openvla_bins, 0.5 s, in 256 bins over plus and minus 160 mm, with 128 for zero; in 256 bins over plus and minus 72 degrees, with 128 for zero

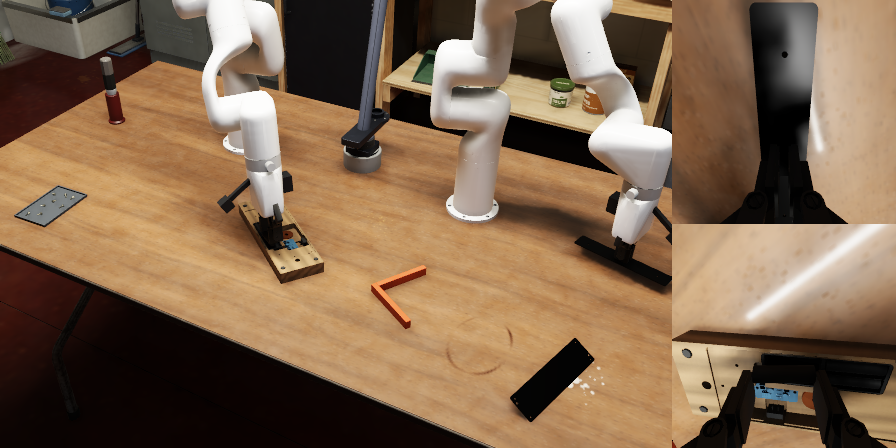R -143 7 1673, 6 88 48, -41 -41 81, 48. L 618 55 1625, 1 81 58, -70 42 -58, 7. Camera 1049, 0 -81 -58

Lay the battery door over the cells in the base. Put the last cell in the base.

126 131 135 129 129 128 121 128 128 128 128 128 128 0
